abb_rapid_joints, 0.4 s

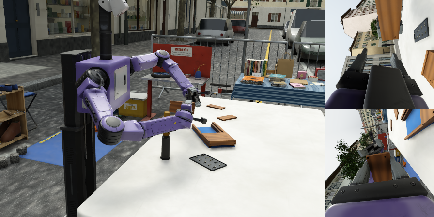R joints 48 48 119 102 139 50 -11, 483 -8 961, 0 100 -1, 0 -1 -100, 58. L joints 109 58 46 109 62 -51 120, 512 84 995, 25 -96 9, 34 0 -94, 70. Torso joints 688. Base. Camera 635 -1515 1392, -18 94 -28, 98 19 3
T_ROB_R: MoveAbsJ [48.2,48.1,118.6,102.3,138.5,50.2,-11.1], vmax, fine, tool0;
T_ROB_R: g_MoveTo 58.1;
T_ROB_L: MoveAbsJ [108.6,57.9,46.4,109.3,62.1,-50.7,119.9], vmax, fine, tool0;
T_ROB_L: g_MoveTo 70.1;
Set_torso [688.0];
Set_base [0.0,0.0,0.0];

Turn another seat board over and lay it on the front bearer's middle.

T_ROB_R: MoveAbsJ [47.2,47.7,118.6,101.6,138.6,50.4,-12.5], vmax, fine, tool0;
T_ROB_R: g_MoveTo 48.1;
T_ROB_L: MoveAbsJ [108.5,57.2,43.4,107.5,51.7,-59.2,143.6], vmax, fine, tool0;
Set_torso [697.5];
